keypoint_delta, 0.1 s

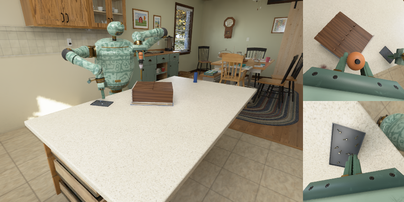R -374 434 1252, 8 100 2, -26 0 97, 2. L -87 169 1445, 18 86 -48, -93 0 -36, 35. Base. Camera 1240, 0 35 94, 100 0 0

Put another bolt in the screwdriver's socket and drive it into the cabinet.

R502493510535494509517497511 L479494477494499508431499471 B500500500
